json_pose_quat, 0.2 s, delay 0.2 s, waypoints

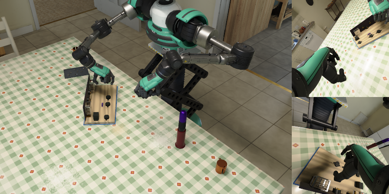R 455 4 96, 1 0 -100, -81 58 -1, 43, tips 15 7 120, 15 87 121, 6 43 74, -10 40 66, -21 39 59. L 422 379 237, 0 0 -100, -90 43 0, 19, tips 16 -23 106, 17 -71 108, 6 -44 74, -10 -40 66, -21 -39 60. Base. Camera 988 1220 1069, -43 -64 -63, -83 56 -1
{"right": {"position": [0.455, 0.004, 0.096], "rotation": [0.006, -0.458, 0.889, -0.003], "gripper": 0.043, "thumb": [0.015, 0.007, 0.120], "index": [0.015, 0.087, 0.121], "middle": [0.006, 0.043, 0.074], "ring": [-0.010, 0.040, 0.066], "little": [-0.021, 0.039, 0.059]}, "left": {"position": [0.422, 0.379, 0.237], "rotation": [0.002, 0.536, -0.844, 0.000], "gripper": 0.019, "thumb": [0.016, -0.023, 0.106], "index": [0.017, -0.071, 0.108], "middle": [0.006, -0.044, 0.074], "ring": [-0.010, -0.040, 0.066], "little": [-0.021, -0.039, 0.060]}, "base": [0.000, 0.000, 0.000]}

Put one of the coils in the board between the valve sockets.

{"right": {"position": [0.443, -0.085, 0.136], "rotation": [0.002, -0.374, 0.928, 0.000], "gripper": 0.047, "thumb": [0.015, 0.005, 0.123], "index": [0.015, 0.090, 0.124], "middle": [0.006, 0.043, 0.073], "ring": [-0.010, 0.040, 0.065]}, "left": {"position": [0.422, 0.379, 0.236], "gripper": 0.020, "thumb": [0.016, -0.023, 0.107], "index": [0.016, -0.070, 0.108], "ring": [-0.010, -0.041, 0.066]}}
